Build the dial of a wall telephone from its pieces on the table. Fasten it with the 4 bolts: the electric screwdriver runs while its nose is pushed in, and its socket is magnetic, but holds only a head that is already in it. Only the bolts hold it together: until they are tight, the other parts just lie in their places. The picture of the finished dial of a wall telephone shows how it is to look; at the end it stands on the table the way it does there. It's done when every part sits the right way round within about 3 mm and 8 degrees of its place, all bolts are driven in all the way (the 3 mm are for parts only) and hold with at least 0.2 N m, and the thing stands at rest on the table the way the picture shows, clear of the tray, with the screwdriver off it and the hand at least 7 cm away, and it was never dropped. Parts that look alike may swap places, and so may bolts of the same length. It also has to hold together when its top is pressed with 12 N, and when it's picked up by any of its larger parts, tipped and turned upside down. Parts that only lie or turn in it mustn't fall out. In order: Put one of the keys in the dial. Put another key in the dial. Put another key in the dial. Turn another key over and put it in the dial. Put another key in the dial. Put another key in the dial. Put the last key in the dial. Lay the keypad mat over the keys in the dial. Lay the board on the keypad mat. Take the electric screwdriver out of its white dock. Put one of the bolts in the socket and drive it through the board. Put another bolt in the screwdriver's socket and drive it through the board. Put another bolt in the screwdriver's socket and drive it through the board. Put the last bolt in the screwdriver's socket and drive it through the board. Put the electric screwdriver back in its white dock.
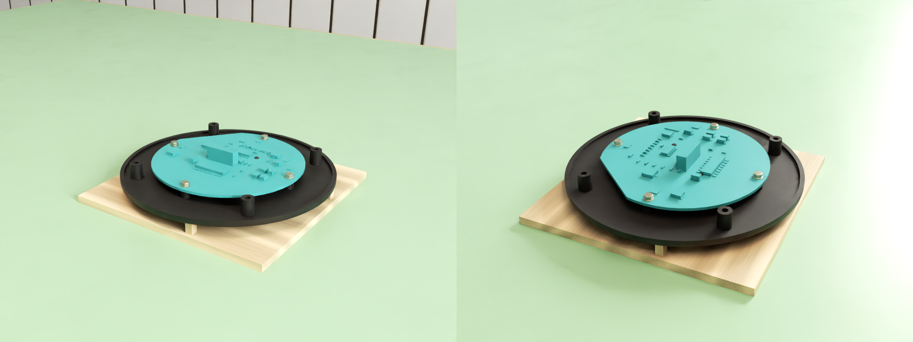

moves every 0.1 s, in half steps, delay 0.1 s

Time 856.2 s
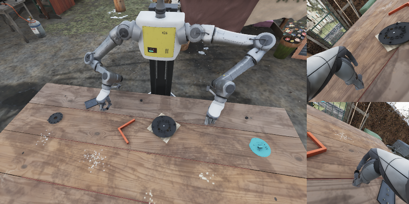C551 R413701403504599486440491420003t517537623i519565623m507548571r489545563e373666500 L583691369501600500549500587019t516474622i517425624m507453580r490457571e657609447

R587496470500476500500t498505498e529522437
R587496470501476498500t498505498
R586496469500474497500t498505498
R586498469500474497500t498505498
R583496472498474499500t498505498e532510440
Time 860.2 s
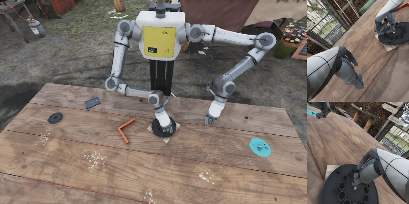C551 R521706363515599496535491407003t517537622i519565623m507548571r489545563e429671434 L583691370501600500549500587019t516474622i517425624m507453580r490457571e657608447

Rt498505498
Rt498505498
Rt498505498
Rt498505498
Rt498505498
Rt498505498
Rt498505498
Rt498505498
Rt498505498
Rt498505498
Rt498505498
Rt498505498
Rt498505498
Rt498505498
Rt498505498
Rt498505498
Rt498505498
Rt498505498
Rt498505498
Rt498505498
Rt498505498
Rt498505498
Rt498505498
Rt498505498
Rt498505498
Rt498505498
Rt498505498
Rt498505498
Rt498505498
Rt498505498
R499502502t498505498
R497508500t498505498
R497510500t498505498
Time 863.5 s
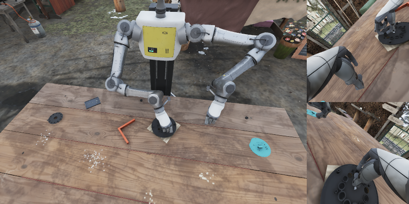C551 R521706363515599496535491407003t517537622i519565623m507548571r489545563e429671434 L583691370501600500549500587019t516474622i517425624m507453580r490457571e657608447

R499508502t498505498
Rt498505498
R499502502t498505499
R499502502t498505499
Rt498505498
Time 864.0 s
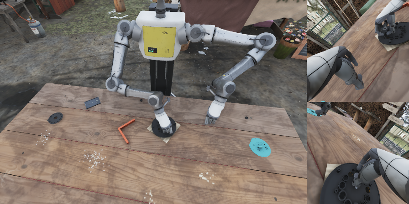C551 R521709363515599496535491407003t517537622i519565623m507548571r489545563e429672434 L583691370501600500549500587019t516474622i517425624m507453580r490457571e657608447

R499500504t498505498
R496500505t498505498
R496500502t498505498
Rt498505498
R500498500t498505498
